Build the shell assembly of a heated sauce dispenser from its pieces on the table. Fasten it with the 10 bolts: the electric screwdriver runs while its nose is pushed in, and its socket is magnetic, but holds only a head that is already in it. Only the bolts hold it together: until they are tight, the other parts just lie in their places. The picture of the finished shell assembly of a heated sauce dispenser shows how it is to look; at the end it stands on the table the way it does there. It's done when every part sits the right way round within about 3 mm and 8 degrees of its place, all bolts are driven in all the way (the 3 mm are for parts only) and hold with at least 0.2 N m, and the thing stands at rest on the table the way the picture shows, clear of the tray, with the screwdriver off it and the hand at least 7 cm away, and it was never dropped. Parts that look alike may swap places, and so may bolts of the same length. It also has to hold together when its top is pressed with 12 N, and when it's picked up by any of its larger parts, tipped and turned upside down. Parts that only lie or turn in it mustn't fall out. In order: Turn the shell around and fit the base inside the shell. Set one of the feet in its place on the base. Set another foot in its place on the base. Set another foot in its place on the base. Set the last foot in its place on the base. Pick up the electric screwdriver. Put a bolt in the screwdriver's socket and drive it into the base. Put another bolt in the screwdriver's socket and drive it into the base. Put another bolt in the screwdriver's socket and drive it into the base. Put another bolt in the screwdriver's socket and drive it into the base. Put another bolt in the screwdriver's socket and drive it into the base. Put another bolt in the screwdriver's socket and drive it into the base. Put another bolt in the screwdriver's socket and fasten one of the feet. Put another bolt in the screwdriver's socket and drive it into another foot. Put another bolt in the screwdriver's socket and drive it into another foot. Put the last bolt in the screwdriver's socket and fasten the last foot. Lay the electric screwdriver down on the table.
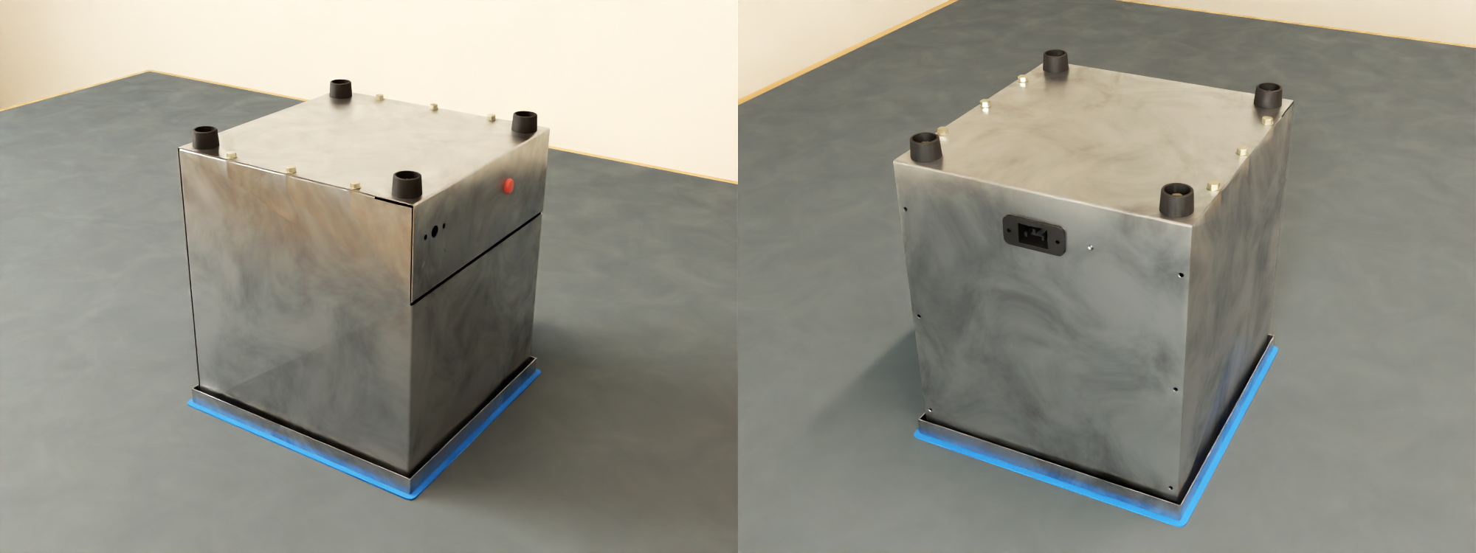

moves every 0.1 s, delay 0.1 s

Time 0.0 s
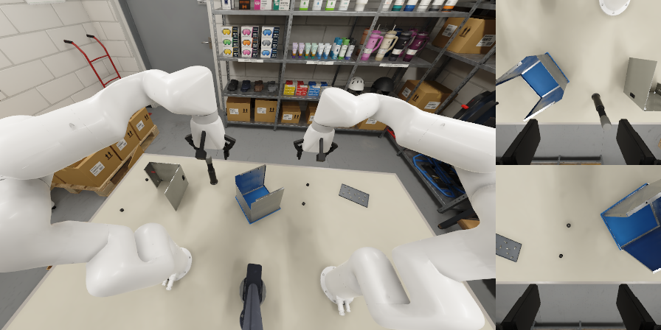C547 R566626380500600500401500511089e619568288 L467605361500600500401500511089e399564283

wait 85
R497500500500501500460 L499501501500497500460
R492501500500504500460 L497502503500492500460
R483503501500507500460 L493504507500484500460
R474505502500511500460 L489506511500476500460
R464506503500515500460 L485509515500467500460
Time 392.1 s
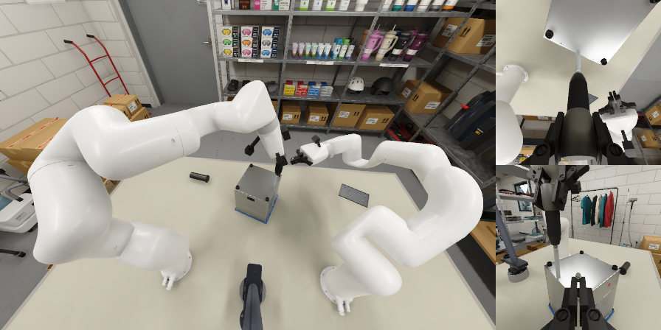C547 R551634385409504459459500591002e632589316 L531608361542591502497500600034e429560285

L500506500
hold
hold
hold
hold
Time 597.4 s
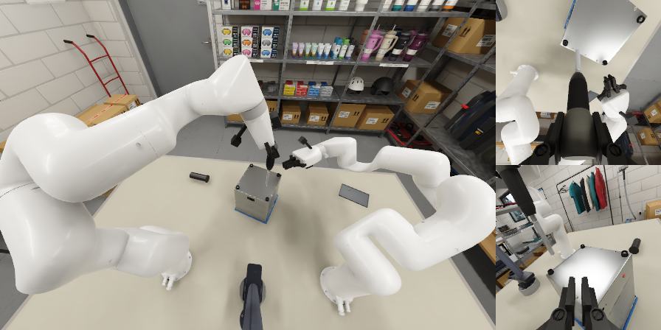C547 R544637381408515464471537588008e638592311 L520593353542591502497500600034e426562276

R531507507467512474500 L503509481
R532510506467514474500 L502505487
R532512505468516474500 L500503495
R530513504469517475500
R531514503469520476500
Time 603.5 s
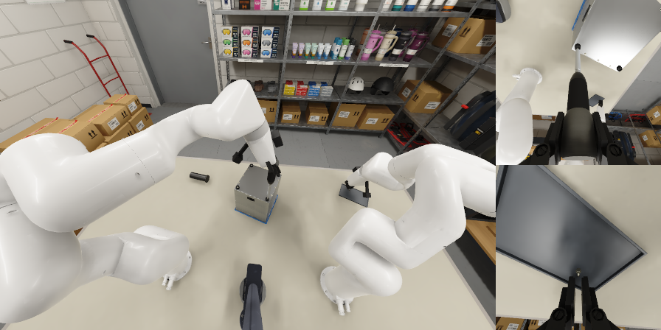C547 R646695394498598521400500491008e613572308 L521602345542591502497500600034e423565267

L500502500
R501502499 L500501500
hold
hold
hold
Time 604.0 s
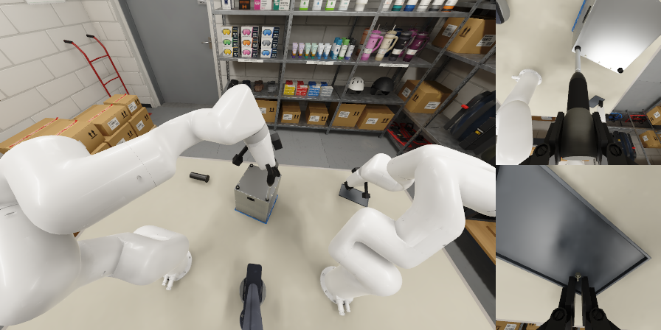C547 R645696394498598521400500490008e614572309 L521604345542591502497500600034e423565267

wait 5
L500500500
L500501500
L500502500
L500502500
L500502500
hold
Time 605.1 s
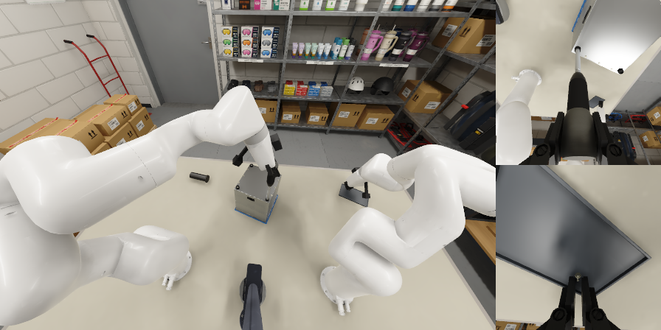C547 R645696394498598521400500490008e614572309 L521605345542591502497500600034e423565267

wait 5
R500502499500500500495
L501501500
L502500500
hold
R500499499 L502500500
L501500501
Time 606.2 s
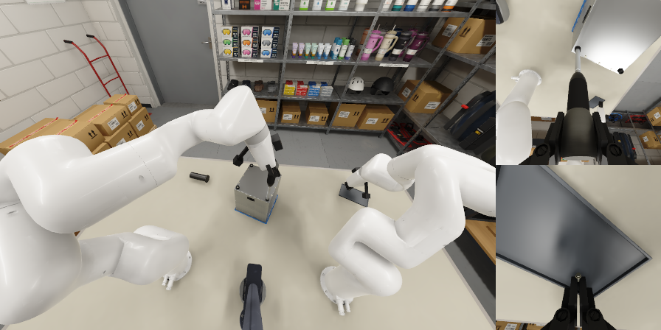C547 R646696394498598521400500490002e614572309 L522605345542591502497500600034e423565267

R500502500 L500500501
L498500500
R499501501500500500506
R499499501 L499500498
R499495501e501498496 L500500498
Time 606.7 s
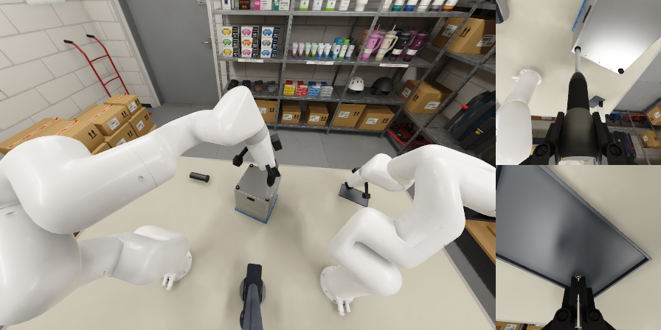C547 R646696394498598520400500491002e614572309 L521605345543590501497500600034e423565267

R500490501 L501500498
R501487500 L502500500
R500486500 L502500502
R500488500
R500491500 L499500501
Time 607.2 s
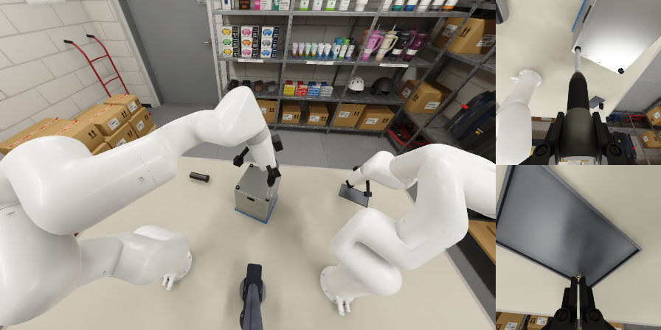C547 R646692394498598521400500491002e612570306 L522605345542591502497500600034e423565267

hold
R501498500 L499500500
hold
hold
hold
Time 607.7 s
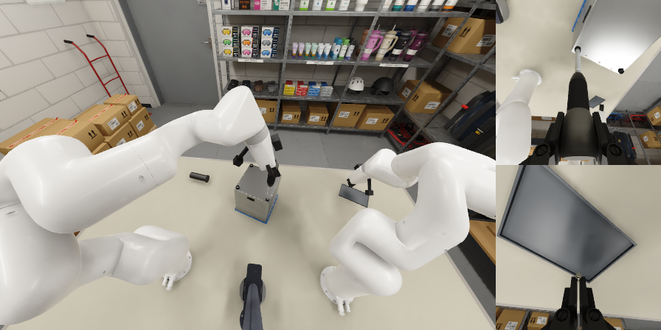C547 R646689394498598521400500490002e611570305 L521605345542591501497500600034e423565267

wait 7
R499499500 L500501500
R498494500 L500502500
R497487500 L500503499
R493477501 L500505499
R486470501 L500506499
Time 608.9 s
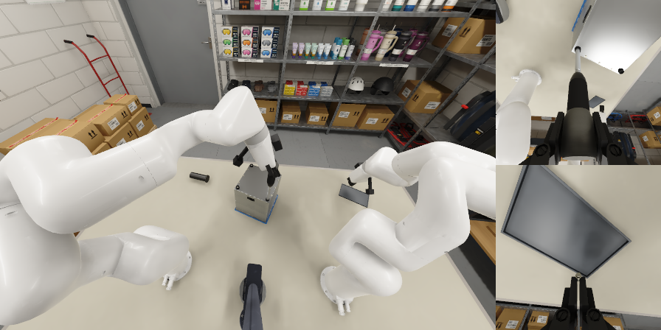C547 R645686394498598521400500491002e610569304 L521605345542591502497500600034e423565267

R476465501 L500506499
R469466499 L500506500
R461469499499499500500 L500506500
R457473500499496501500
R457478499499488501500
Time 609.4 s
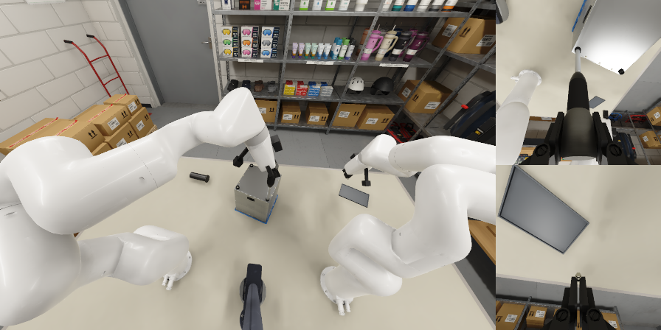C547 R630669394498598521401500489002e598563295 L521606345542591502497500600034e423565267

R460478499499480502500
R464481499499470504500
R472485499499463505500
R474488499501457507500 L500506500
R477489500503456508500
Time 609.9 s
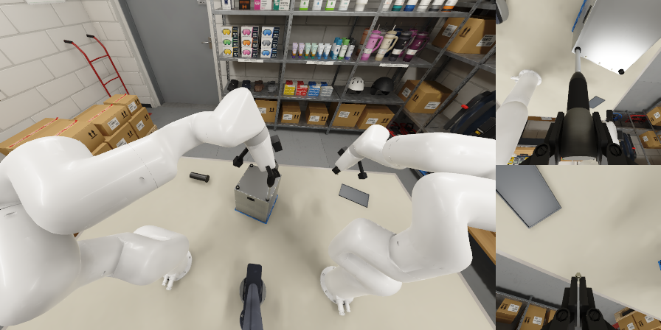C547 R611659393484598515417495444002e591561289 L521606345542591502497500600034e423565267

R480490499505456509500
R480490500507456509500
R480491500508456510500
R480490500510456511500 L500506499
R481490499512457512500
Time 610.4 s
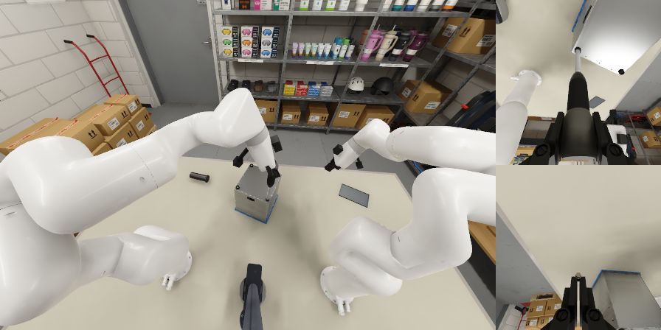C547 R600654392461592504482497402002e593561293 L521606345542591501496500600034e423565267

R481490499514458514500
R481490500516460515500
R480489500517461515500e516506511 L500506500
R480489500519462516500
R481489499521463517500
